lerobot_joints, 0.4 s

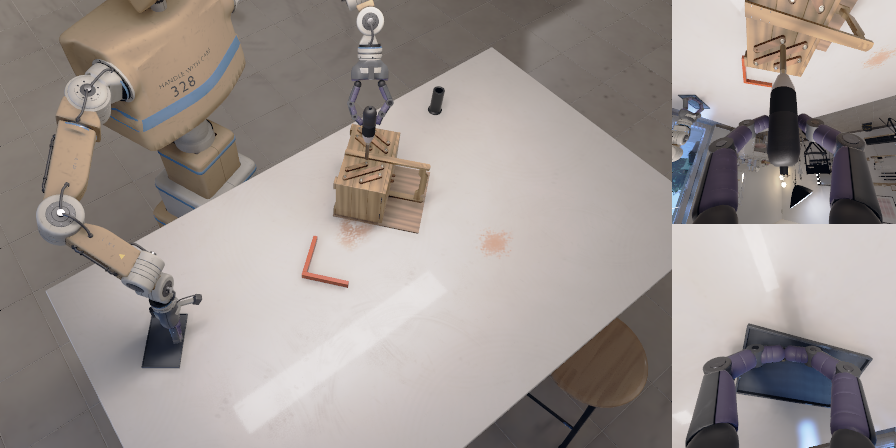R joints 67 64 -94 78 -61 -8 146, 353 -511 760, 4 -4 -100, 73 -68 6, 0, tips 0 -7 128, 0 7 129. L joints 112 26 -98 76 -57 19 5, 554 115 1100, 33 -50 -80, 83 56 -1, 28, tips 0 22 145, 0 -23 146. Torso joints 508. Base. Camera 996 -780 2135, -28 47 -84, 85 52 0
{"right_j1.pos": 67.0, "right_j2.pos": 64.1, "right_j3.pos": -93.5, "right_j4.pos": 78.4, "right_j5.pos": -61.3, "right_j6.pos": -7.6, "right_j7.pos": 146.3, "right_grip.pos": 0, "right_thumb_x.pos": 0.0, "right_thumb_y.pos": -7.2, "right_thumb_z.pos": 128.0, "right_index_x.pos": 0.0, "right_index_y.pos": 7.3, "right_index_z.pos": 129.2, "left_j1.pos": 111.9, "left_j2.pos": 26.4, "left_j3.pos": -98.1, "left_j4.pos": 76.0, "left_j5.pos": -57.1, "left_j6.pos": 19.3, "left_j7.pos": 4.6, "left_grip.pos": 22, "left_thumb_x.pos": 0.0, "left_thumb_y.pos": 22.0, "left_thumb_z.pos": 145.2, "left_index_x.pos": 0.0, "left_index_y.pos": -22.5, "left_index_z.pos": 146.0, "t1.pos": 508.4, "forward.pos": 0.0, "left.pos": 0.0, "turn_left.pos": 0.0}

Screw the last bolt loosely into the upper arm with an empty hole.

{"right_j1.pos": 68.2, "right_j2.pos": 65.1, "right_j3.pos": -92.9, "right_j4.pos": 79.9, "right_j5.pos": -63.2, "right_j6.pos": -7.7, "right_j7.pos": 146.8, "right_grip.pos": 0, "right_thumb_x.pos": 0.0, "right_thumb_y.pos": -3.6, "right_thumb_z.pos": 127.2, "right_index_x.pos": 0.0, "right_index_y.pos": 2.3, "right_index_z.pos": 127.1, "left_j1.pos": 112.1, "left_j2.pos": 26.5, "left_j3.pos": -98.0, "left_j4.pos": 76.3, "left_j5.pos": -57.2, "left_j6.pos": 19.3, "left_j7.pos": 4.8, "left_grip.pos": 10, "left_thumb_x.pos": 0.0, "left_thumb_y.pos": -5.1, "left_thumb_z.pos": 133.1, "left_index_x.pos": 0.0, "left_index_y.pos": 18.3, "left_index_z.pos": 124.1, "t1.pos": 508.4, "forward.pos": 0.0, "left.pos": -0.1, "turn_left.pos": 0.0}
